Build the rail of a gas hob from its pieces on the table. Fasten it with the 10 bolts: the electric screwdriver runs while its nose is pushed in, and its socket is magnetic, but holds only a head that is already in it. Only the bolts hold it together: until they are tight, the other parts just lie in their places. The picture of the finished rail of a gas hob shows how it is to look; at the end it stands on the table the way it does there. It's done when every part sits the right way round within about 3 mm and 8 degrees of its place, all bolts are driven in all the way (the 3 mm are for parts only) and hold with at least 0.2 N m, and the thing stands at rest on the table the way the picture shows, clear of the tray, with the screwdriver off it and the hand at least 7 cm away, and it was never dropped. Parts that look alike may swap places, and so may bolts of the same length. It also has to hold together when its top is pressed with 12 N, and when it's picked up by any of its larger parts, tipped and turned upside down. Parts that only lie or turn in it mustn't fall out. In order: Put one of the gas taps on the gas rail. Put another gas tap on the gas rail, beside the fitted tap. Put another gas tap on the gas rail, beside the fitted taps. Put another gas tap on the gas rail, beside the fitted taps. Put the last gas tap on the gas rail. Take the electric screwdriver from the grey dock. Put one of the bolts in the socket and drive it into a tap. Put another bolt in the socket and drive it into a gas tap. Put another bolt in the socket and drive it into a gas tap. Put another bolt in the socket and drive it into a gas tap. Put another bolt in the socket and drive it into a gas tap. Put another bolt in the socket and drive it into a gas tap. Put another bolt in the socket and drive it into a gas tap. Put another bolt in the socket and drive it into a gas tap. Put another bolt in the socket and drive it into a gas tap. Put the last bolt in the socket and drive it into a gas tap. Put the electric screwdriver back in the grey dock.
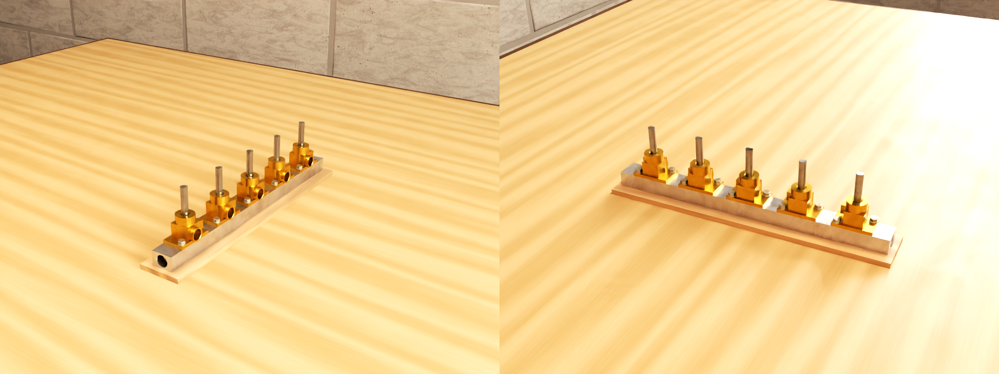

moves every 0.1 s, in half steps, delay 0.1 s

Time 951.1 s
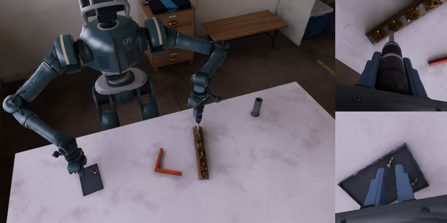C546 R385770419500600501493499600015e325690459 L526727470497600504433501426033e557682537

L500510500
L500510500
L500510500
L500510500
L500508500
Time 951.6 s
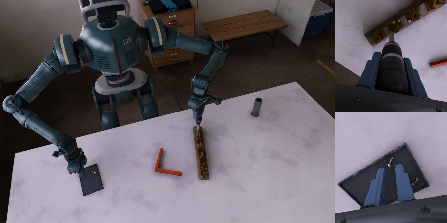C546 R385770419500600501493499600015e325690459 L526730470497600504433501426033e557683537

L500510500
R500500500
L500508500
hold
L500508500
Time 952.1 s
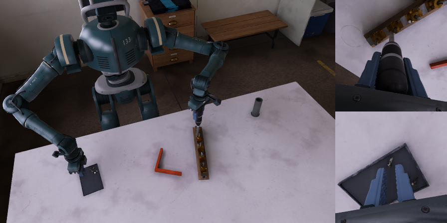C546 R385770419500600501493499600015e325690459 L526731470497600504433501426033e556683537

hold
L500508500
hold
hold
hold
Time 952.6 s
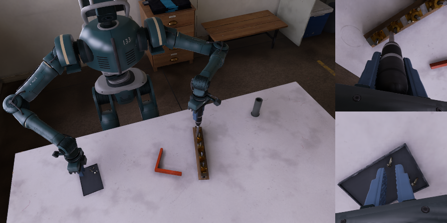C546 R385770419500600501493499600015e325690459 L526731470497600504433501426033e556684537

hold
hold
L500508500
hold
L500508500
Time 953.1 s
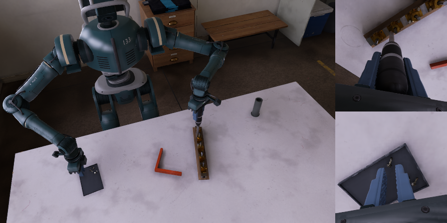C546 R385770419500600501493499600015e325690459 L526731470497600504433501426033e556684537

L500510500
hold
hold
hold
hold
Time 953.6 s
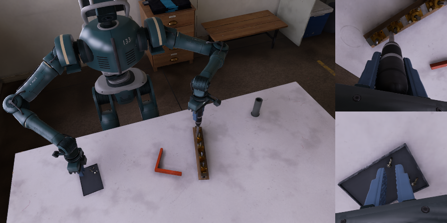C546 R385770419500600501493499600015e325690459 L526732470497600504433501426033e556684537

L499508502
L499510502
hold
L500508500
L500508500
